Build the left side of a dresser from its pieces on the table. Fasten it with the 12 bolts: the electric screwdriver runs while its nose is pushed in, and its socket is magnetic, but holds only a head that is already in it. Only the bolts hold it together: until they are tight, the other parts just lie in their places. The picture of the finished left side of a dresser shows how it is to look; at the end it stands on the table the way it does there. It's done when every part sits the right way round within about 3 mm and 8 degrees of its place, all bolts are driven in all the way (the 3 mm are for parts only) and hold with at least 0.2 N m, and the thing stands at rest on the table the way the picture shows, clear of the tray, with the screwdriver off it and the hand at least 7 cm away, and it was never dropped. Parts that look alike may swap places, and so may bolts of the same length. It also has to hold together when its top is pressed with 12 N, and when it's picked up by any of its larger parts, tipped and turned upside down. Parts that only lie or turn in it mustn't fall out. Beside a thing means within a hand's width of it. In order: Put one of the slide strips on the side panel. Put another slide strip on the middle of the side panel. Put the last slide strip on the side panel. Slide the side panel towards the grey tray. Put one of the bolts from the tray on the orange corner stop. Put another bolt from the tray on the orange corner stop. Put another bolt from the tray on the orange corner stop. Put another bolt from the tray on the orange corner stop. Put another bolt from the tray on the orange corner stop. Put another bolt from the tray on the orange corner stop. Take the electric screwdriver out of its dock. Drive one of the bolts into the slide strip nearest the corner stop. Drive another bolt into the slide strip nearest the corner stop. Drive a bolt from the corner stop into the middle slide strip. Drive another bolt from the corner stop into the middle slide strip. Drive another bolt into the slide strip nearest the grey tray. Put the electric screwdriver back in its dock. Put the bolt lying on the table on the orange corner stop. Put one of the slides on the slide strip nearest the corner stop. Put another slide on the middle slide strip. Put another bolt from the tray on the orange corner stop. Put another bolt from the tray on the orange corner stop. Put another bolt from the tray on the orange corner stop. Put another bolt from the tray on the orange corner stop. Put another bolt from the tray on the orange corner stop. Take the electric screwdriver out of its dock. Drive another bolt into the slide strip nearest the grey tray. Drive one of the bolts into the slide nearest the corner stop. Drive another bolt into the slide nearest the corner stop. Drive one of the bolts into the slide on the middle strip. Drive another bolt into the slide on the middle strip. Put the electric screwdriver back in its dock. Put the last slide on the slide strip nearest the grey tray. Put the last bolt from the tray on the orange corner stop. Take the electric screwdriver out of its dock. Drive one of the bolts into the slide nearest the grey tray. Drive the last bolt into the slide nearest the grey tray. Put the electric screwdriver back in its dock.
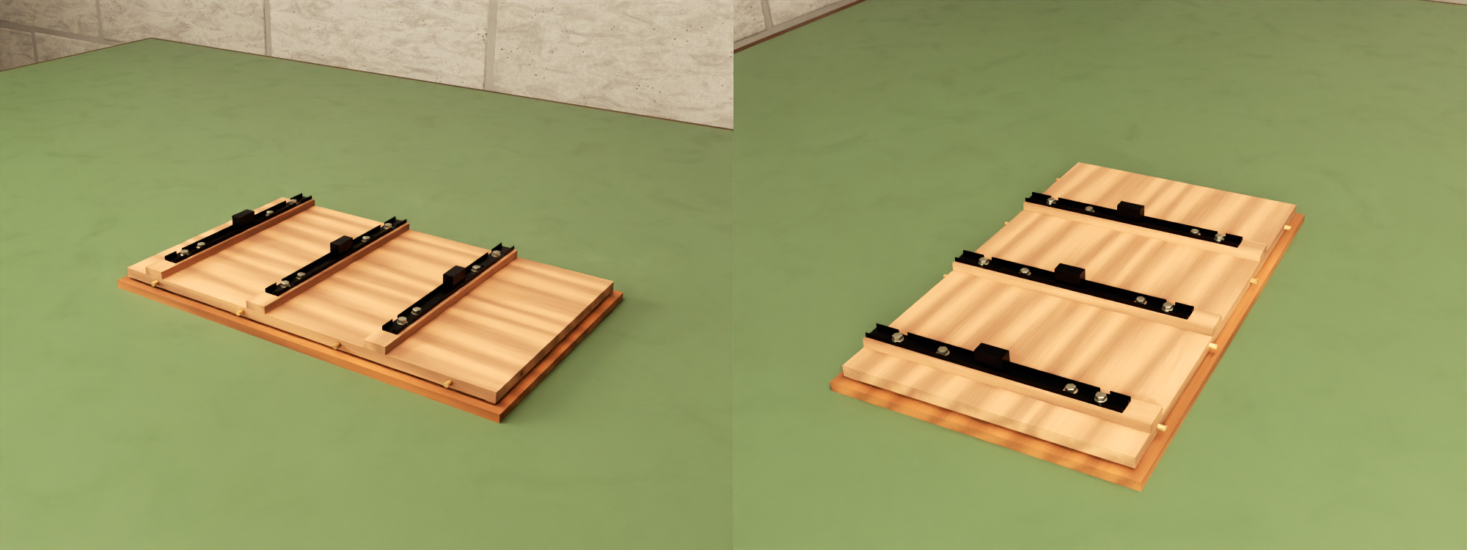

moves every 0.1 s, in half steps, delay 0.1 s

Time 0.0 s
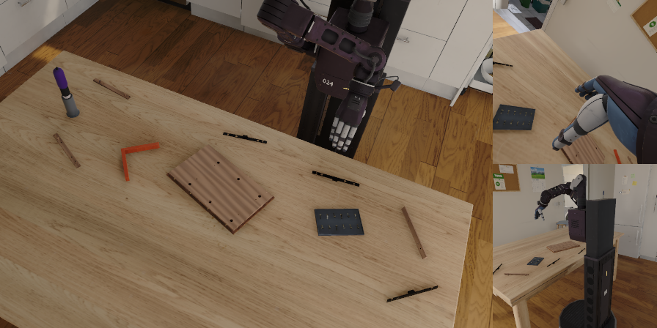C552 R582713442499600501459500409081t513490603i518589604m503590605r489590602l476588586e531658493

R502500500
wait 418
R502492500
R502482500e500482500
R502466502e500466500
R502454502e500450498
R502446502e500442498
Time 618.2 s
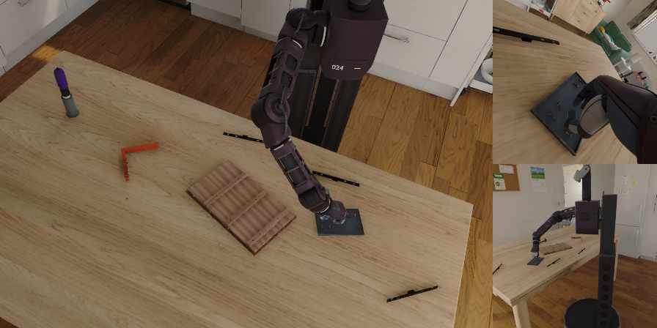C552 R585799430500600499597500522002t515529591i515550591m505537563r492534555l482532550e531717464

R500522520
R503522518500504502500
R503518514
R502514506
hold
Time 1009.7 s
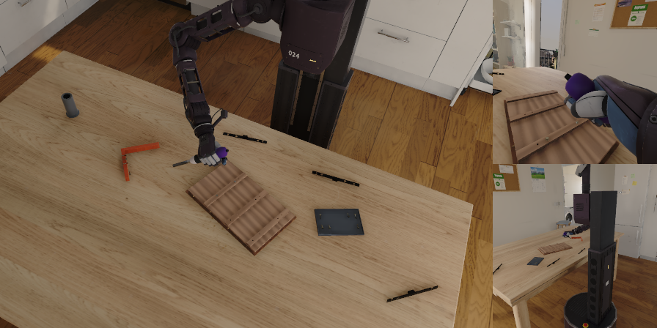C552 R499779463554573457481462410000t531555585i516528562m504527561r493524557l481527549e463729560

R419544560506470533500m500512486e467440483
R421542560506472533500
R423540558506472531500
R426536553506476529500m501512486l501510492
R430534547504478524500
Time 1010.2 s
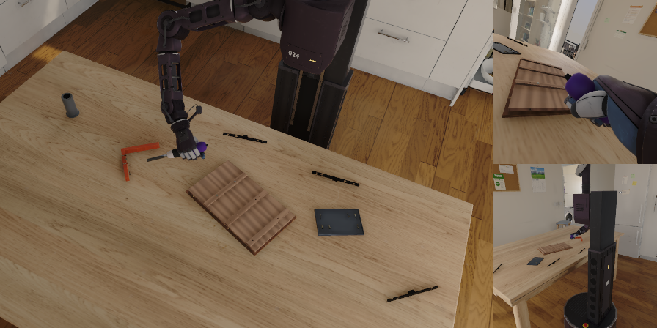C552 R477792480540587473515464408000t530555585i516528562m504527561r493524557l481527549e455715556

R437532537504482522500t498506497
R448530528503484518500
R461534517501490512500
R473534508501494508500
R484532501
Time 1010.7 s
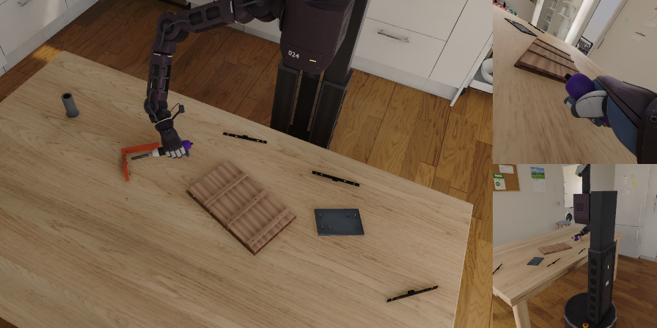C552 R464801487531593479532469410000t531555586i516528562m505527561r493524557l481527549e455715553

R492522497
R498510498
Rl501510493
R500498500
Ri503509481m500511486
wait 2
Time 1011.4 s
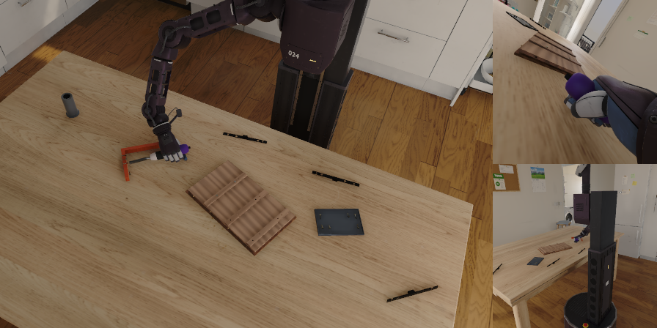C552 R462805487530593480533470410000t531555586i516528562m504527561r493524557l481527549e456720550

hold
Rm499511485
hold
hold
Ri502509481
hold
hold
hold
Rm500511486
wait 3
Rm501511486
hold
R498496500
R490498499
R488498499
R494498500498500500500
R498498498
hold
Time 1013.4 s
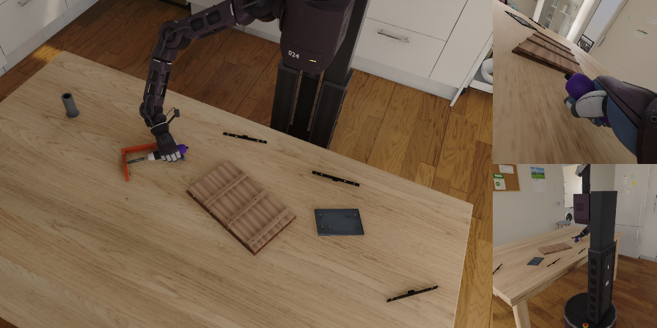C552 R460805487530593480532470410000t531555586i516528562m505527561r493524557l481527549e457720549

Ri501510481m500511486
R500498500
R498500500
hold
R498498500
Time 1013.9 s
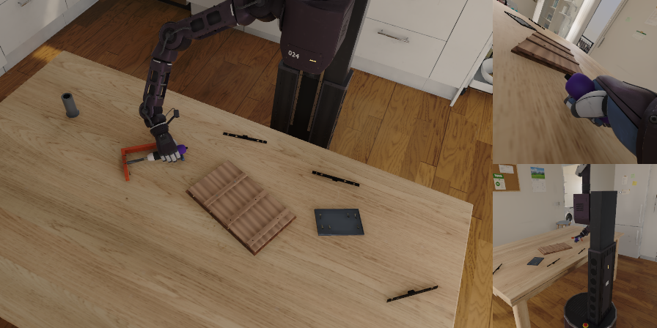C552 R459806487530593479532469411000t531555586i516528562m505527561r493524557l481527549e457721549

R498496500
Rm499511486
R500496500
Ri502509481
hold
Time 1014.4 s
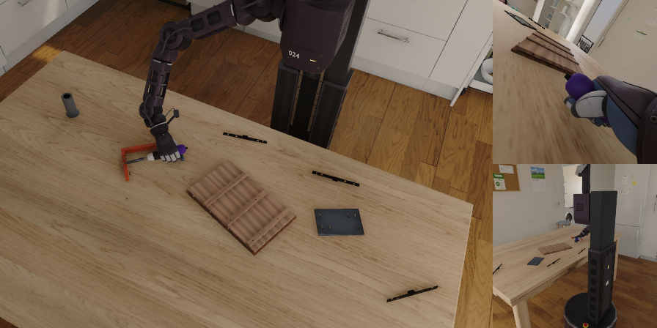C552 R459805487530593479533469411000t531555586i516528562m504527561r493524557l481527549e457721549

Rr498512490
Rt498506496
Rm500511486
Re503510508
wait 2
Rm501511486
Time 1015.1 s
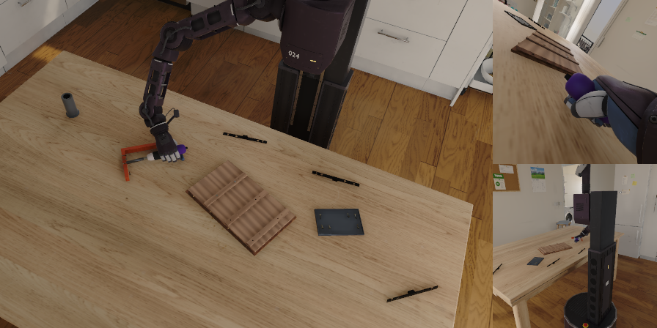C552 R459805487530593479532469411000t531555585i516528562m504527561r492524557l481527549e457721550

hold
Rr499513490
hold
hold
hold
hold
Ri502509481
hold
hold
Rm500511486
hold
hold
hold
hold
hold
hold
Rm499511486
hold
hold
hold
hold
Rr499513490
hold
Rt497505497i503509480m500511486
hold
hold
Rm501511486
hold
hold
hold
hold
hold
Ri502509481
hold
Rt498506497
hold
Rm500511485l502510493
hold
hold
hold
hold
Rm499511486
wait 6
Rt497506496
Rr498513490
hold
Rm500511486
hold
Ri501509480
Rt498506496
Rl501510494
Rm501512486
hold
hold
hold
hold
hold
Ri502509481m500511485
Rt497505497
hold
hold
hold
hold
hold
Rm499511485
hold
hold
hold
hold
hold
Rm500511485
Rt498505498r499513490
hold
hold
Rt498505497
Rm501511485
R500496500l501510493
R500486500
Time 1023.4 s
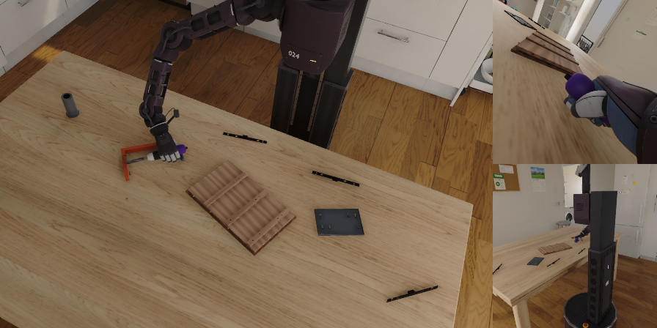C552 R459805487530593479532469411000t531554586i516528562m505527561r493524557l481527549e457721550

R500474500
R502462500
R504458500t498506496
R504460500
R504466500m500511485
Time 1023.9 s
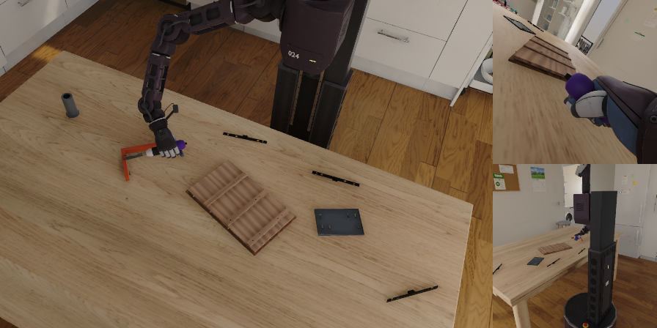C552 R459799487530593479532469410000t531555586i516528562m505527561r493524557l481527549e455717553

R502478500
hold
hold
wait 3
Ri503509480
R502490500m499511485
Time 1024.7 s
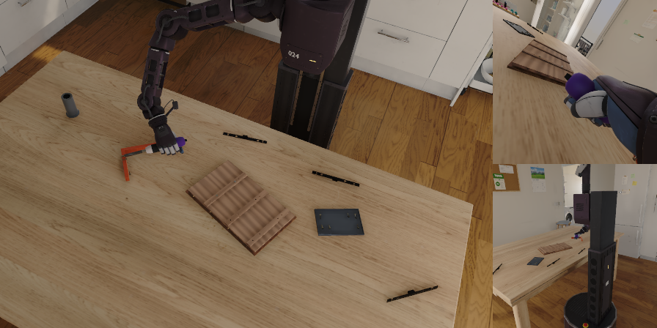C552 R459795487530593479532469410000t531555586i516528562m505527561r493524557l481527549e454714555

R502480500
R500468500
R502462498500500502500
R500462498t497505497
R502468498i502509480
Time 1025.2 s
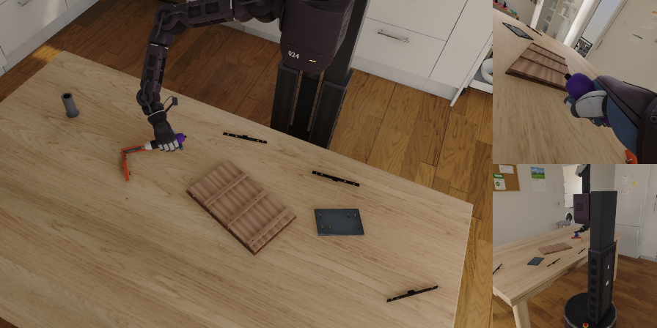C552 R459790487530593479532469410000t531555585i517528562m504527561r493524557l481527549e453710557

R500480500
R502490500
Rm500511486r498512490
hold
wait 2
Rm501511486
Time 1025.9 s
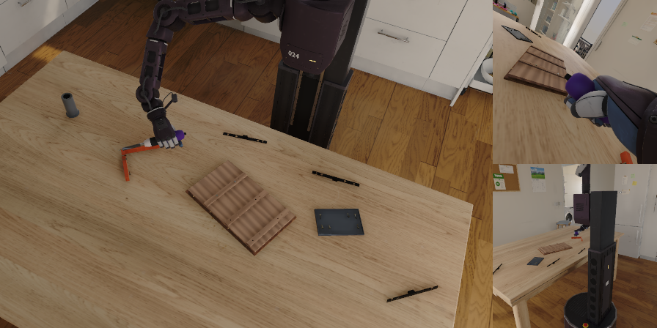C552 R459787486530593479532469410000t531555585i516528562m504527561r492524557l481527549e453707558

B500501506
B500502519
B501503536
B501504552
Rr499513490 B501505563
Ri501510481 B500506570
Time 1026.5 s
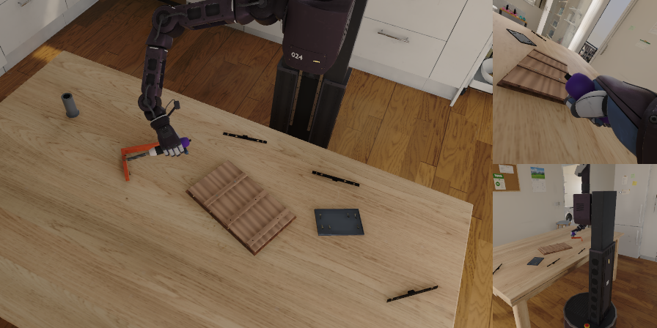C552 R466787476532593482540469414000t531555585i516528562m505527561r492524557l481527549e453707547

B501507573
R502496502 B501507573
Rm500511486 B501506568
B500505558
B500504545
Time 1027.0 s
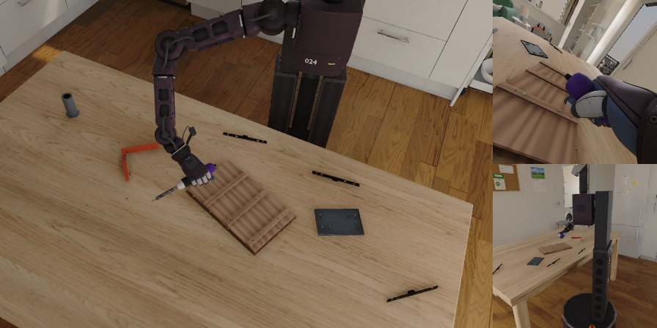C552 R489787450535593491561469427000t531555585i516528562m505527561r493524557l481527549e459707516

B501503529
Ri502509481 B501501513
hold
Rm499511485
hold
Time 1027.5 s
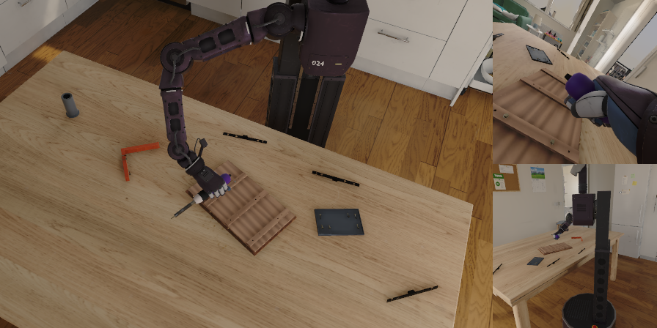C552 R500787442536593494567470433000t531555585i516528562m505527561r493524557l481527549e463707505

hold
hold
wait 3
Rm500511486
hold
hold
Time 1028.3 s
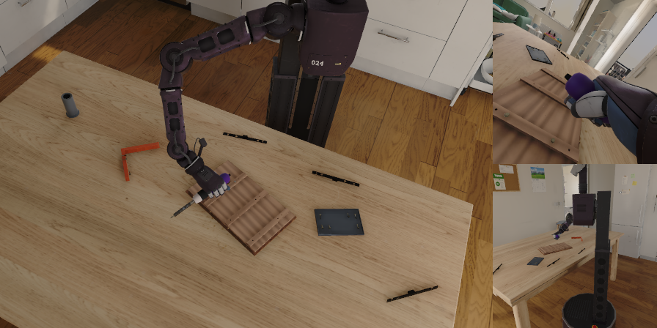C552 R499787443536593494567469433000t531555585i516528562m504527561r493524557l481527549e463707505

hold
Rm501511486
hold
Ri503509481
hold
R506494500500502498500
R516488497500506494500
R529480492499512486500
R543470485500520476500
R556458478499526464500
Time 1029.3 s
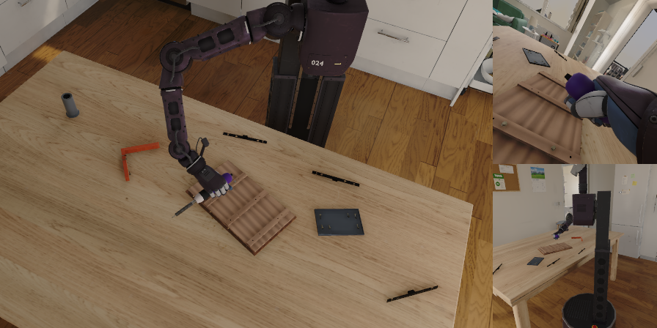C552 R502785442540591493563467430000t531555585i517528562m505527561r493524557l481527549e463707505

R568446471499534454500m500511485
R571438465500540448500i502509481
R569434461500544444500
R559434460500544442500
R547436461501546440500
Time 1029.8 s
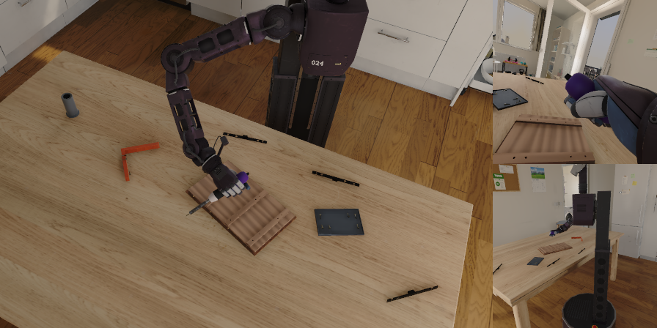C552 R518772434567570477525450417000t531555585i516528562m505527561r493524557l481527549e464712509

R531440464501546440500m499511486
R521442467499546440500
R510446471499546440500e528560530
R500452476500546442500
R494458479500546442500
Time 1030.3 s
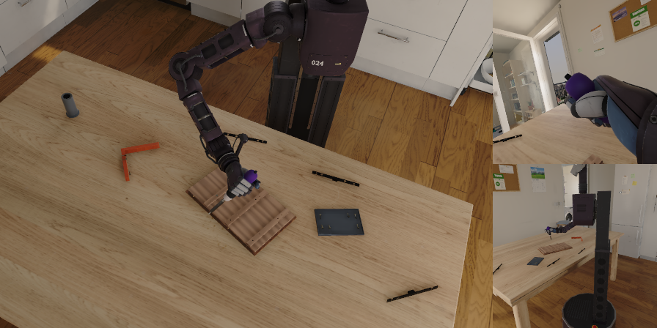C552 R525756424580532449467453418000t531555585i516528562m504527561r493524557l481527549e469725515

R489468485500542446500
R485476489500538452500
R484484495501534458500
R486494499501530464500m501511486
R488506503500524472500i501510481
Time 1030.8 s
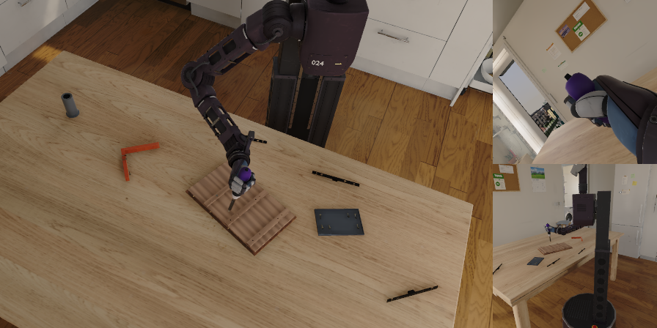C552 R521748420566500425426477436000t531555585i516528562m504527561r493524557l481527549e477737520

R492516503499516482500
R498520502501508490500e512512501
R502518500
R504510500
hold
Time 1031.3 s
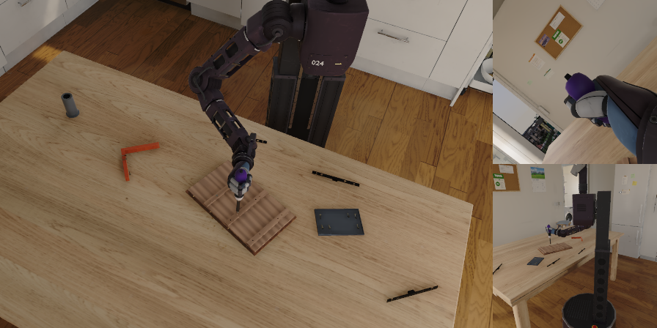C552 R519751420555490417417490446000t531555585i516528562m505527561r493524557l481527549e482743522

hold
hold
Ri502509481
hold
hold
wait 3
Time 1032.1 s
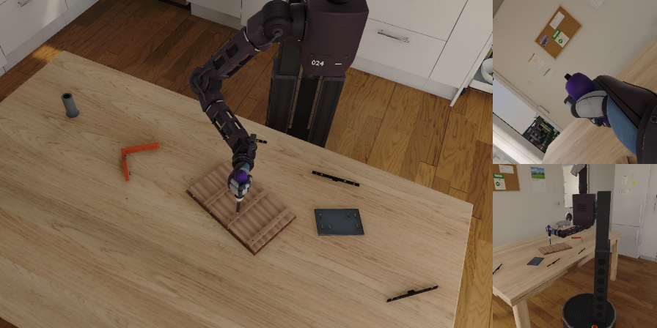C552 R519752420555490417417490446000t531555585i516528562m505527561r493524557l481527549e482743522

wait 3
Rl501510494
Rm500511486
R502500500502500500500
hold
hold
R502500502
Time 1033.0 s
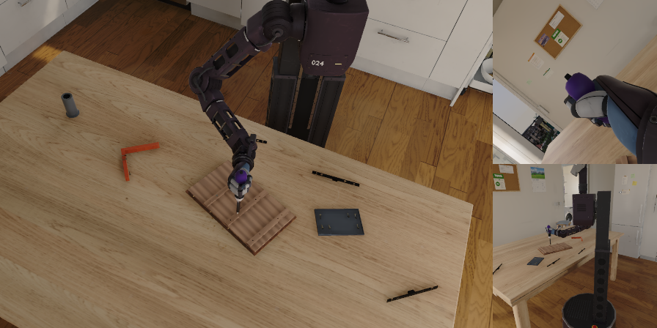C552 R519752420555490417417490446000t531555585i516528562m505527562r493524557l481527550e482743522

R502502502l501510493
R502504502
R502504502i502510481m500511485
hold
hold
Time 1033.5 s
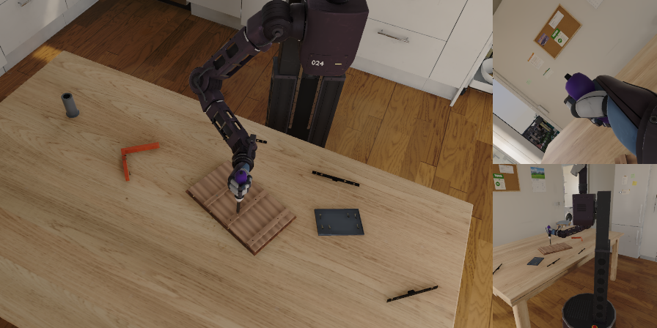C552 R519753420555490417417490446000t531555585i516528562m505527562r493524557l481527550e482743522

hold
hold
Rr499512489
Rt498505497
hold
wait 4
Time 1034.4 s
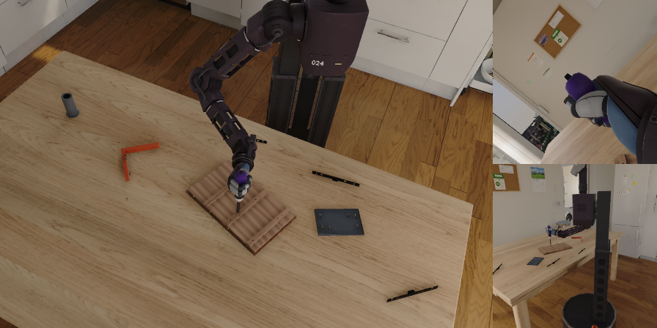C552 R519753420555490417417490446000t531555585i516528562m504527562r493524557l481527549e482743522

hold
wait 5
R502502500
R502506500
R502508500i502510482
R502508500
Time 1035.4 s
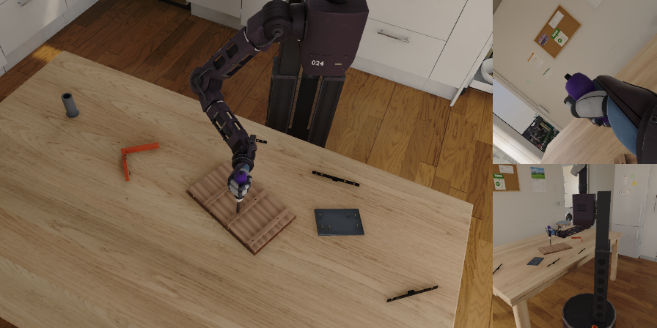C552 R519753420555490417417490446000t531555585i516528562m504527562r493524557l481527549e483743522

R502508500r499512490
R502508500
R502508500
R502508500l500509492
R502508500
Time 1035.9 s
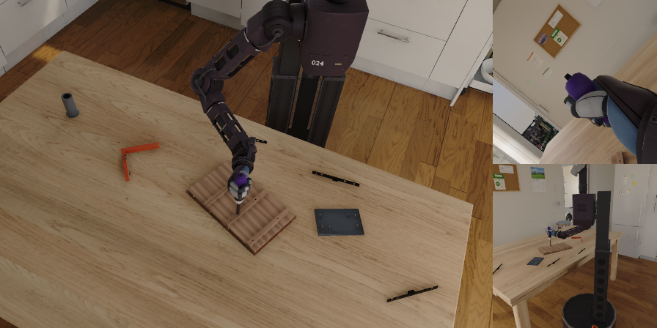C552 R519756420555490417417490446000t531555585i516528562m504527562r493524557l481527549e484744522

R504510500
hold
R504506498
hold
hold
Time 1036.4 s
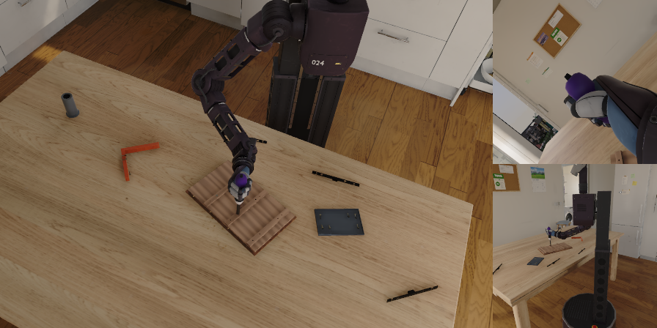C552 R519756420555491417417490446000t531555585i516528562m504527561r493524557l481527549e484744522

R502506500
Rl501509492
Rr498512490
R502506500m501511485
hold
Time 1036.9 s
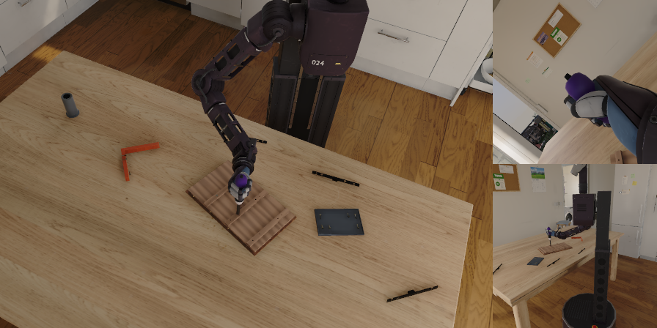C552 R519757420555491417417490446000t531555585i516528562m504527561r493524557l481527549e484744521

hold
R502506500l501509493
hold
R502508500i502510483m500511485
hold
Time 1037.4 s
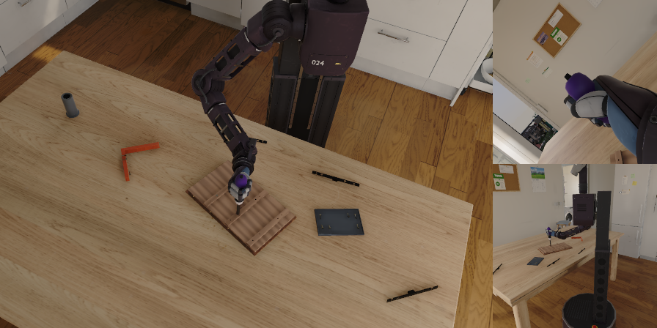C552 R519757420555491417417490446000t531555585i516528562m505527561r492524557l481527549e484745521

R502506500
hold
hold
R502506502r499513490
R502508502
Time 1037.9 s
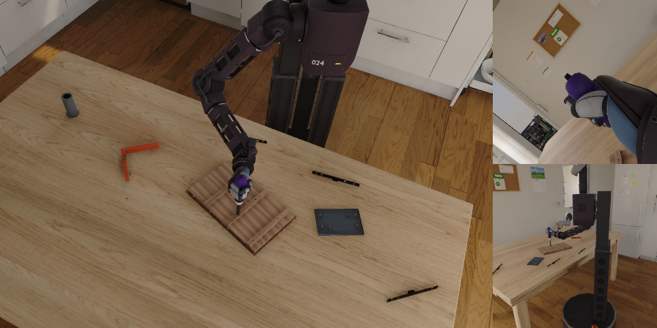C552 R519757420555491417417490446000t531555585i516528562m505527561r492524557l481527549e484745521

hold
R502506500
hold
R502506500
R502508500m500511485
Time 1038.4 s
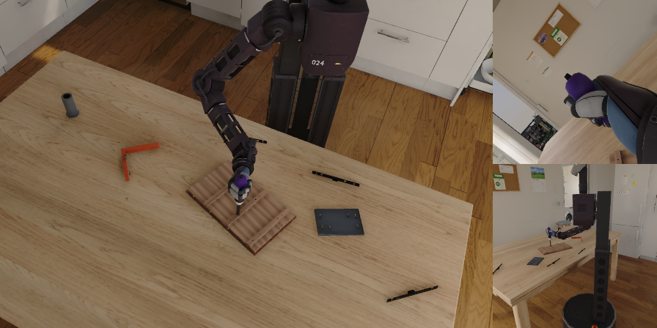C552 R519757420555491417417490446000t531555585i516528562m505527561r493524557l481527549e484745521

Rl501508493
hold
hold
hold
hold
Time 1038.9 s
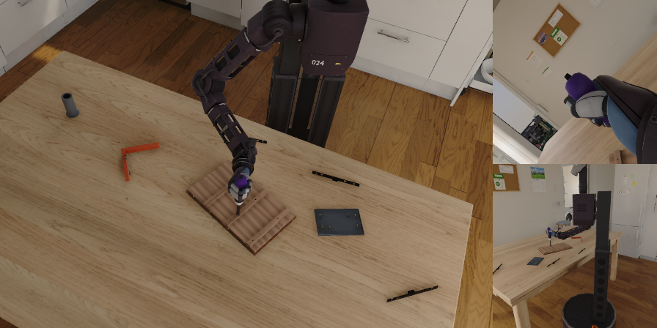C552 R519758420555491417417490446000t531555585i516528562m505527561r493524557l481527549e484745521

hold
R502508500
hold
hold
hold
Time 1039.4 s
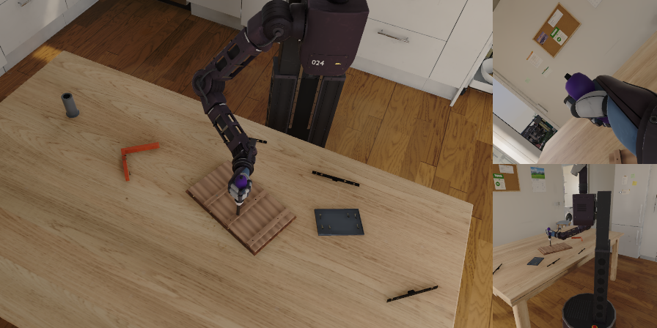C552 R519758420555491417417490446000t531555585i516528562m505527561r493524557l481527549e485745521

hold
hold
R502508500
hold
hold
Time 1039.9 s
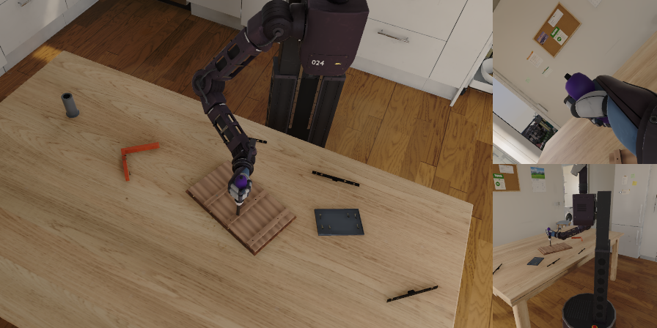C552 R519758420556491417417490445000t531555585i516528562m505527561r493524557l482527549e484745521

hold
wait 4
Rm500512486
Ri501510483r499513491l502509494
hold
hold
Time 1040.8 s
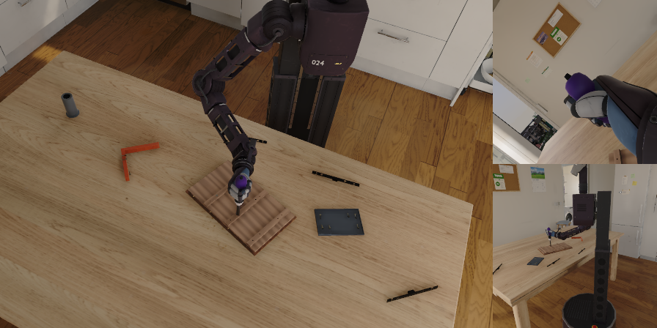C552 R519758420555491417417490446000t531555585i516528562m505527561r493524557l482527549e485745521

hold
hold
Ri502510482
Rr498512490e642590583
hold
R493514508l501509494
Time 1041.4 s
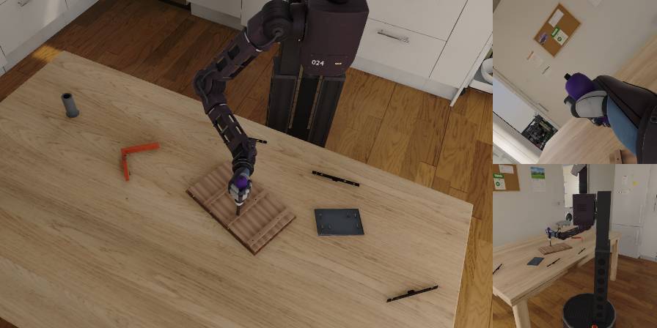C552 R520757419557490418418489444000t531555585i516528562m505527561r493524557l482527549e489748524

hold
Rm499511486
hold
hold
hold
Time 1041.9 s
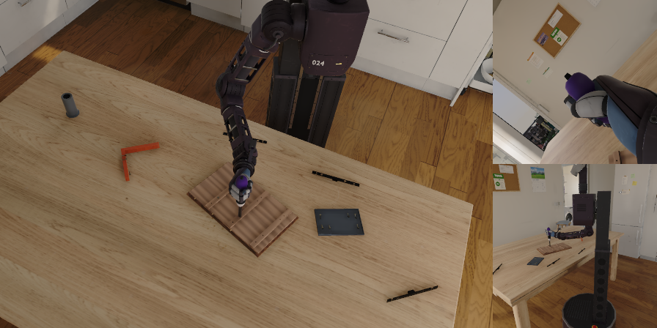C552 R520758419555489417417490445000t531555585i516529562m504527561r493524557l482527550e503756531

hold
Rl501508494
hold
Rm500511486
hold
R505508508499500510500
R524502522490500523500i502509481
R539502535481500535500l501508493
